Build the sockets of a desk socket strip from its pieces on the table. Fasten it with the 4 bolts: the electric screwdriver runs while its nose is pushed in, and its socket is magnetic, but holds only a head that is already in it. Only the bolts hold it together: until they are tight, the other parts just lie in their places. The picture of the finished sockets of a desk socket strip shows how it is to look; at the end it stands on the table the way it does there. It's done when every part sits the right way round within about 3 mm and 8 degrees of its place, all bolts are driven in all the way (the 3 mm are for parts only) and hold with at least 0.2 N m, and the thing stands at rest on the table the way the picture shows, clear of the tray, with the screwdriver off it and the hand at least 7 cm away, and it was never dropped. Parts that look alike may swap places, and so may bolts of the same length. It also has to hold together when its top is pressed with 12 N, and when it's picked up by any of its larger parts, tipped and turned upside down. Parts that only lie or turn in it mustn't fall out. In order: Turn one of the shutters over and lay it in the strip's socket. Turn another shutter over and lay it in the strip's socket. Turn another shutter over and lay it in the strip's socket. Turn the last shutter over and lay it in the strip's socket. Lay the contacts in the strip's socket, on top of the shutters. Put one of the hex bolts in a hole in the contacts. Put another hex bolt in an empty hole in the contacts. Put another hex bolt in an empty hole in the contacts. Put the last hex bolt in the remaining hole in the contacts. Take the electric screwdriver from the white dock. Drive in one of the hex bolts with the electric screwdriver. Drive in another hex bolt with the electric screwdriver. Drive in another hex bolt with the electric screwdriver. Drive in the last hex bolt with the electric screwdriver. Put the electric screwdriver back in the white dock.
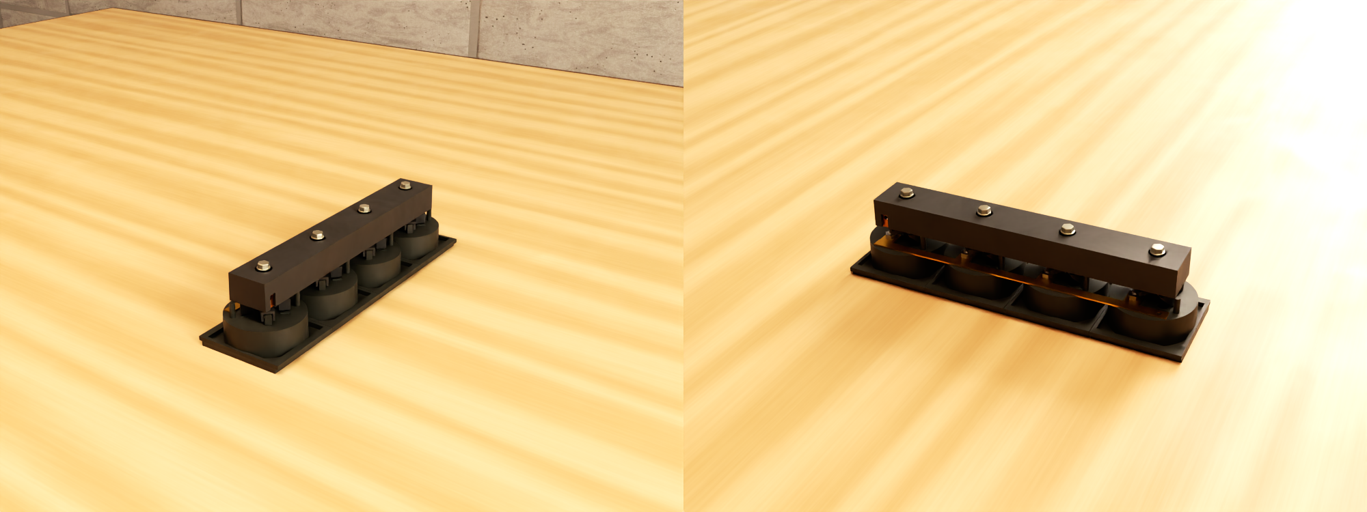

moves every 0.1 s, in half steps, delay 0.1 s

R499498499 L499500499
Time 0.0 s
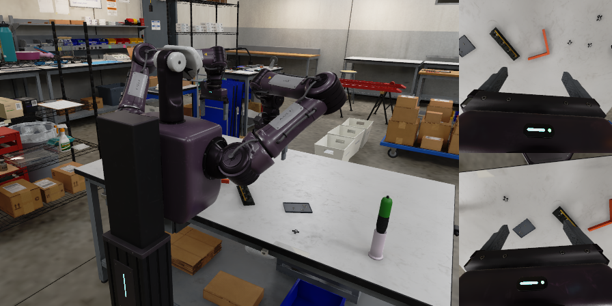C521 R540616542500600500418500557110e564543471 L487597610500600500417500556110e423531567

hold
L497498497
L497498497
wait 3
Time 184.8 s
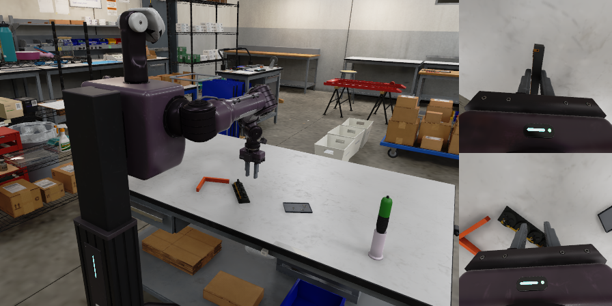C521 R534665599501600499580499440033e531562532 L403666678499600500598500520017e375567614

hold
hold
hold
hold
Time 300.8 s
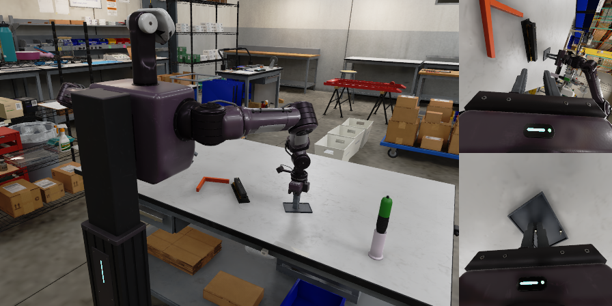C521 R576680560500600500550500586006e557567500 L466642599585550486550414493032e341571590

R499476499
R499476499
R499472499
R499476499
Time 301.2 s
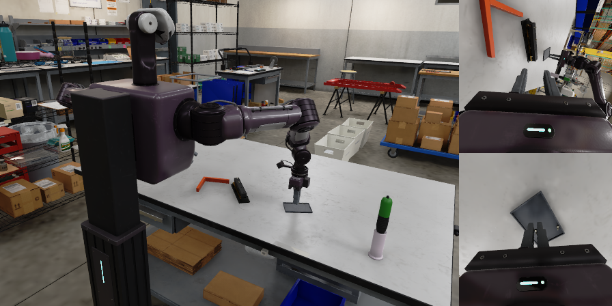C521 R576675560500600500550500586006e557564498 L466642599585550486550413493032e341571590

R499486499
R500494497
R500498497
hold
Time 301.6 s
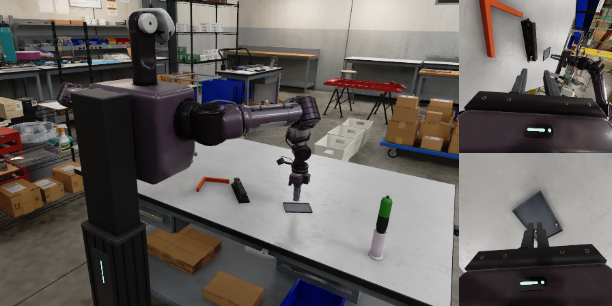C521 R575672560500600500550500586006e557563498 L466642599585550486550413493032e341571590

hold
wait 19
R493494501501500501500
R484486506504500504500
R468474513508502512500
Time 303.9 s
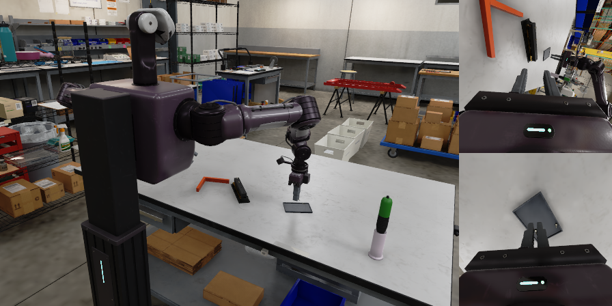C521 R575672560499600501550500586006e557563498 L466642599585550486550414493032e341571590

R453464519512504519500
R438458527516504523500
R424454535519504529500
R412460538520506533500
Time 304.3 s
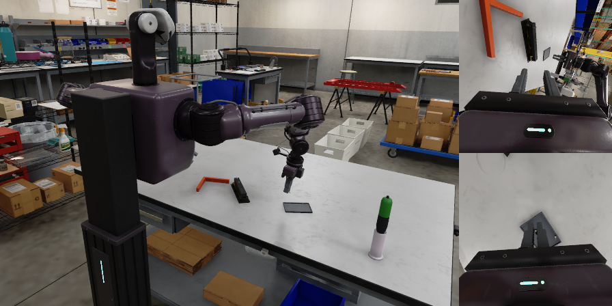C521 R561662567481597513553499585006e559562491 L466642599585550486550413493032e341571590

R408470536521506535500
R406486540521506535500
R406498546521506535500
R412510543520504533500
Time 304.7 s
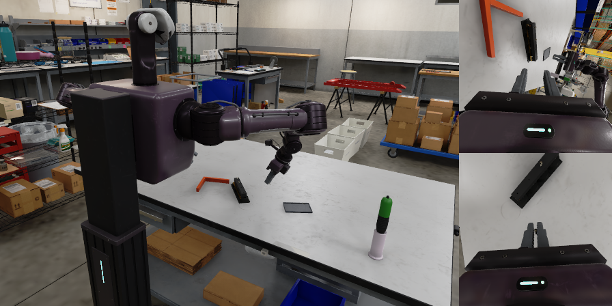C521 R543659575461588527557500582006e560565487 L466642599585550486550413493032e341571590

R422520537519504529500
R438526530515504522500
R455528522508502514500
R473524514504502507500
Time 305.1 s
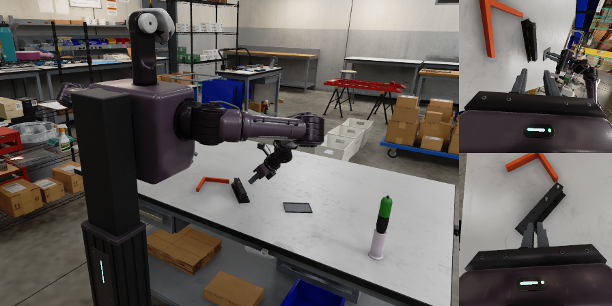C521 R527663583446575537558502581006e560575487 L466642599585550486550414493032e341571590

R484516509
R494508503
R499502499
hold
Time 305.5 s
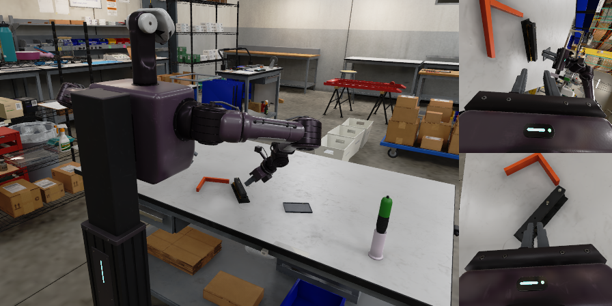C521 R525666585445574539559502581006e559578490 L466642599585550486550413493032e341571590

hold
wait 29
R496500501
R488502505
R478502512
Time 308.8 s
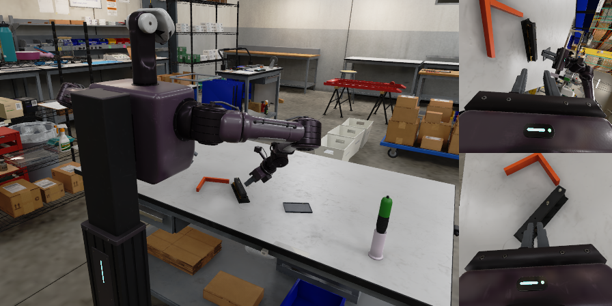C521 R524667585445574538559502581006e559578490 L466642599585550486550413493032e341571590

R471504519
R471506519
R473508514
R481508509
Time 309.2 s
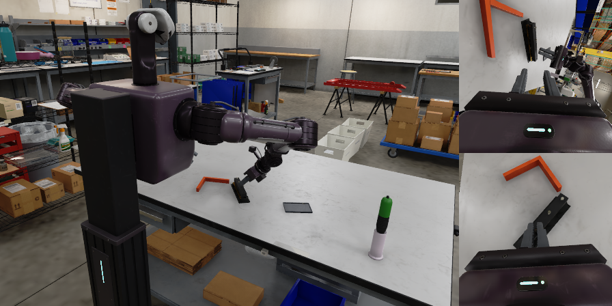C521 R518668590445574538559502581006e557580495 L466642599585550486550413493032e341571590

R490506504501498501500
hold
R501502499
R500502500
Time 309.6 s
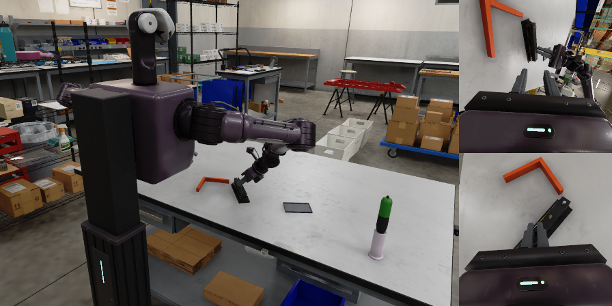C521 R516669591444573538558502581006e556581496 L466642599585550486550413493032e341571590

R497502497
hold
R500500500
R500500500
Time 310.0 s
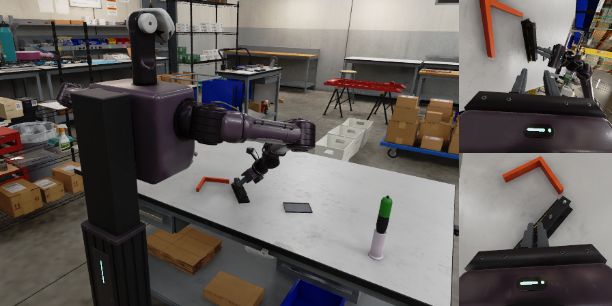C521 R516670591444573538558502581006e556581496 L466642599585550486550413493032e341571590

R497502497
hold
R497502500
R497502500504500507500
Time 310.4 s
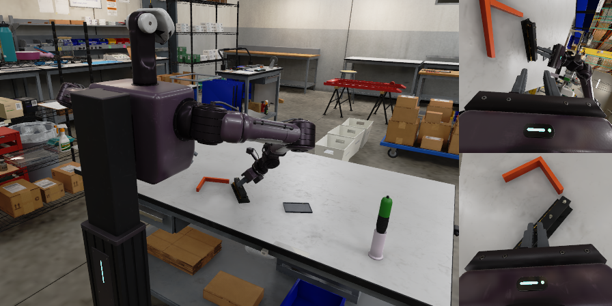C521 R516670591444573538558502581006e556582496 L466642599585550486550413493032e341571590

R497500500512500516500
R499500499516500523500
R500500497519500526500
R502500496519500526500
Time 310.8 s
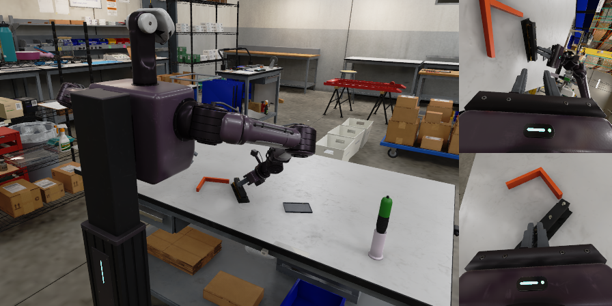C521 R516670591435562544558503582006e556585493 L466642599585550486550414493032e341571590

R502502496517502525500
R502502496517502525500
R504502496517500525500
R504502496511500517500
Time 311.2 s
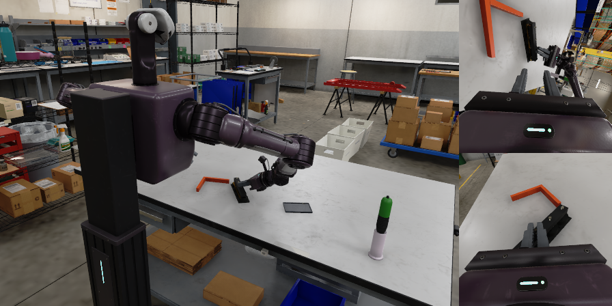C521 R517670590425541552558503581006e555593489 L466642599585550486550414493032e341571590

hold
R500500497501500501500
hold
hold
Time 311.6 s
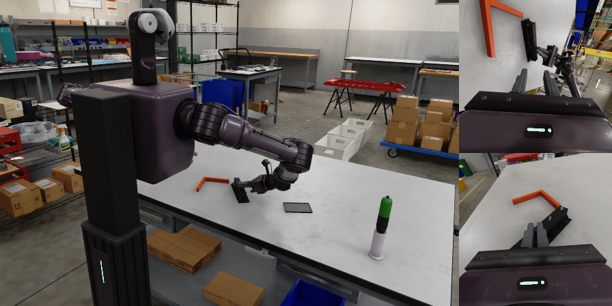C521 R517670590423534553557503582006e553596489 L466642599585550486550413493032e341571590

hold
hold
hold
hold
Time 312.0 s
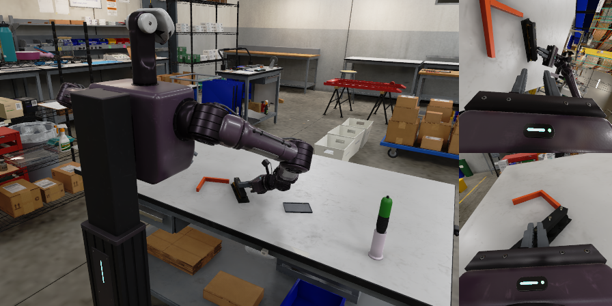C521 R517670590423534553557503582006e553596489 L466642599585550486550413493032e341571590

hold
hold
hold
hold
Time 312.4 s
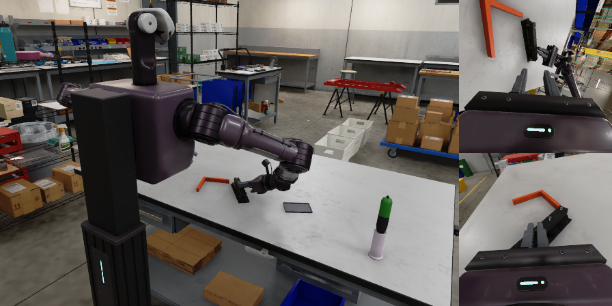C521 R517670590423534553557503582006e553596489 L466642599585550486550413493032e341571590

hold
hold
hold
hold
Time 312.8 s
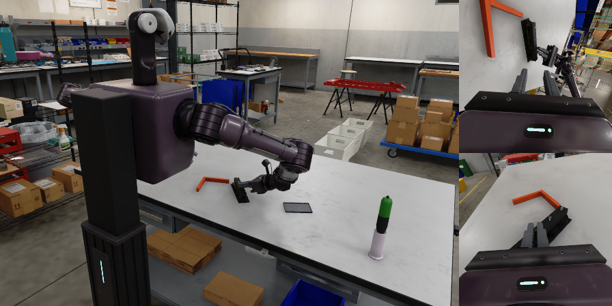C521 R517670590423534553557503582006e553596489 L466642599585550486550413493032e341571590

hold
hold
hold
hold
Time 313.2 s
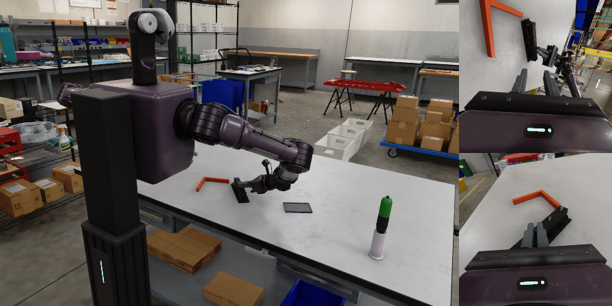C521 R517670590423534553557503582006e553596489 L466642599585550486550413493032e341571590

hold
hold
hold
hold
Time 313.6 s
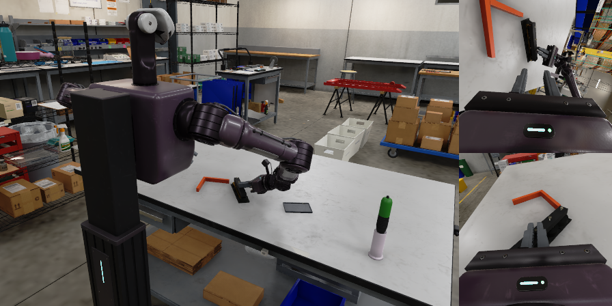C521 R517670590423534553557503582006e553596489 L466642599585550486550413493032e341571590

hold
hold
hold
hold
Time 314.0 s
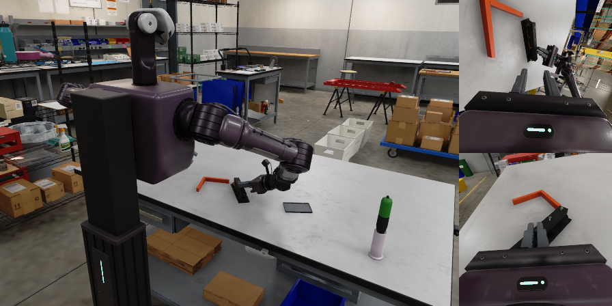C521 R517670590423534553557503582006e553596489 L466642599585550486550413493032e341571590

hold
R500500497500500500514
R500500497500500500508
hold
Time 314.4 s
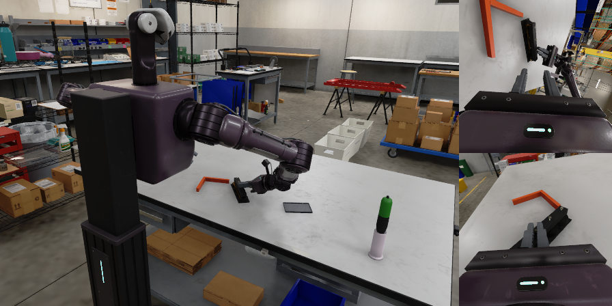C521 R517670590422534553557503582006e553596489 L466642599585550486550413493032e341571590

hold
hold
hold
hold
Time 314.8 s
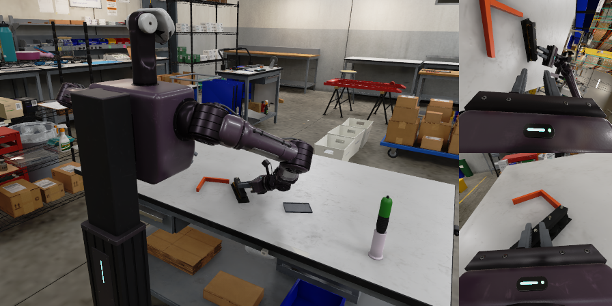C521 R517670590422534553557503582014e553596489 L466642599585550486550413493032e341571590

R502494496
R507488493
R515478489499502499500
R522468485494502500510
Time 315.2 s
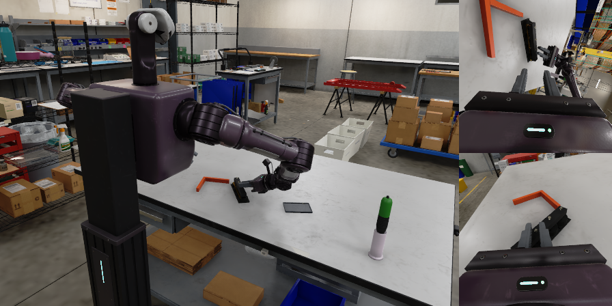C521 R519669589423535553558503582014e554596489 L466642599585550486550413493032e341571590

R533460483483506499500
R546458482470512500500
R556462484457518501500
R563468483446524501500
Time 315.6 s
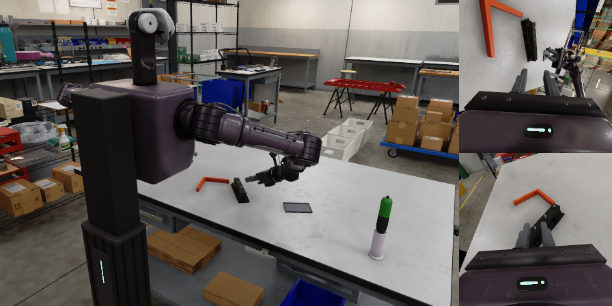C521 R529659586428546551565520573024e558586483 L466642599585550486550413493032e341571590

R566474483441530498500
R569478483439534496500
R569482483439538496500
R570486482442542493500
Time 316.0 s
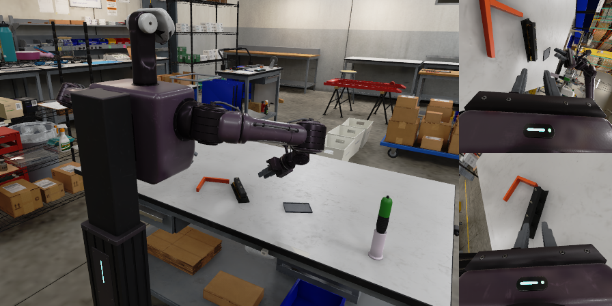C521 R542655583439566544579544544024e560578483 L466642599585550486550413493032e341571590

R572494480445546491500
R572502480448548491500
R570510482451550488500
R570516482454554485500
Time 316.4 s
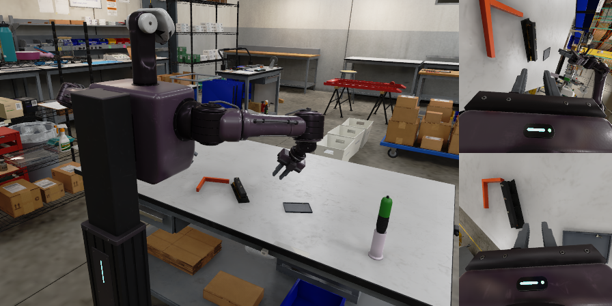C521 R558654579457585531588547494024e560572489 L466642599585550486550414493032e341571590

R570522482457556483500
R572528480460556480500
R573532482466558477500
R571536483470558476500
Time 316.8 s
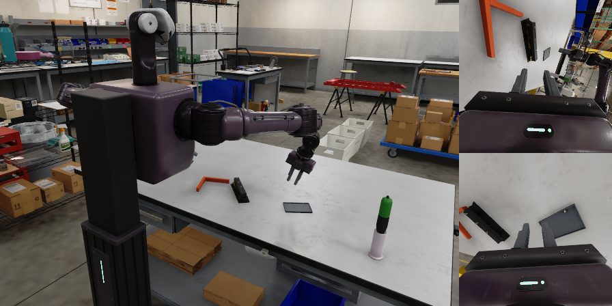C521 R575660575479597516579526445024e557570499 L466642599585550486550414493032e341571590

R563542483474550478500
R552546485480542481500
R534546490486530485500
R517542495493516490500
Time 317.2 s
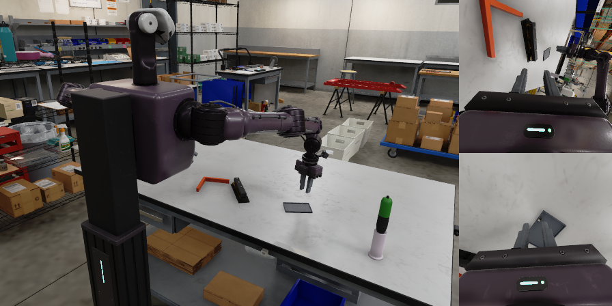C521 R588670572498600501554502416024e549576513 L466642599585550486550414493032e341571590

R507534496497506494500
R500524497
R497512497
hold
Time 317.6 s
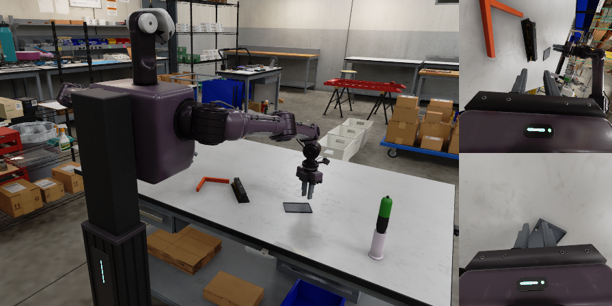C521 R590676572500600500552500414024e545580517 L466642599585550486550414493032e341571590

R496498496
hold
hold
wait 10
R496500496500500500476
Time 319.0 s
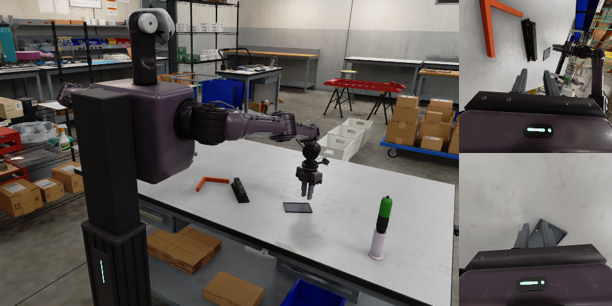C521 R590676572500600500552500415024e545580517 L466642599585550486550413493032e341571590

R495504494
R495510494
R495516494
R493518495
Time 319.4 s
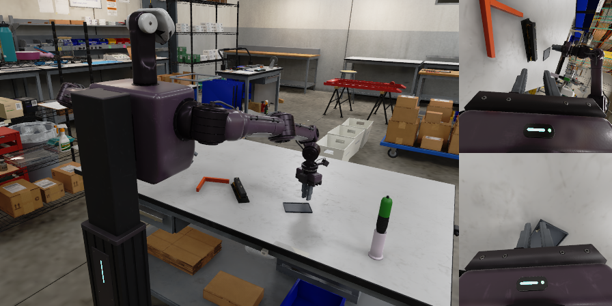C521 R589678572500600500552500415010e545581518 L466642599585550486550413493032e341571590

R496516496
R496510496
R493504493
R491500490
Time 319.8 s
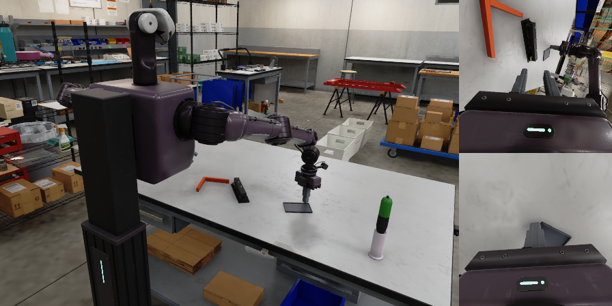C521 R589681572500600500552500415000e542584520 L466642599585550486550413493032e341571590

R488498487
R486500485
R485500487
R483500488
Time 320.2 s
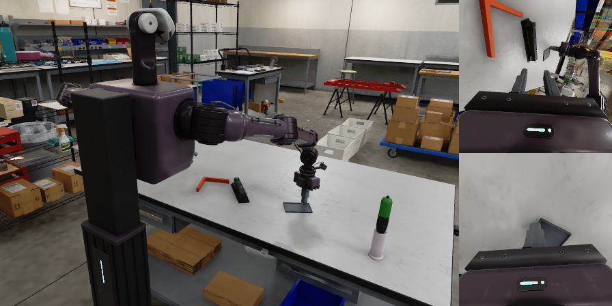C521 R587681570500600500552500415000e546583515 L466642599585550486550413493032e341571590

R482500487
R482500487
R482500487
R483500488
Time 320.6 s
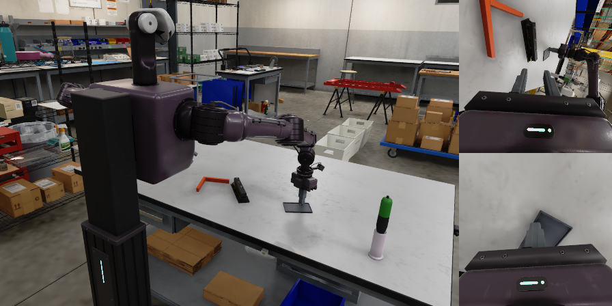C521 R584681568500600500552500415000e550581509 L466642599585550486550413493032e341571590

R483500488501502501500
R482500489
R483500488500500500500
R483500488
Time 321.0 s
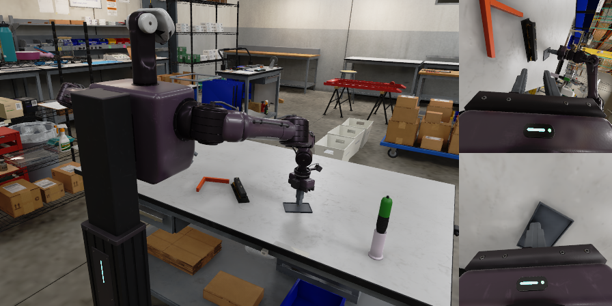C521 R580681566500600500552500414000e553581504 L466642599585550486550413493032e341571590

R485500489
R488500492
R490500493
R493498493
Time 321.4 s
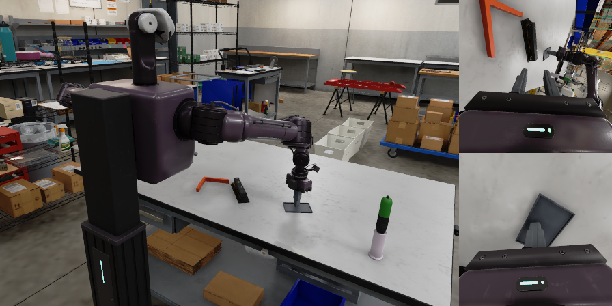C521 R577681565500600500552500414000e554580502 L466642599585550486550413493032e341571590

R496498496
R499496499
R500488500e498490507
R500482500
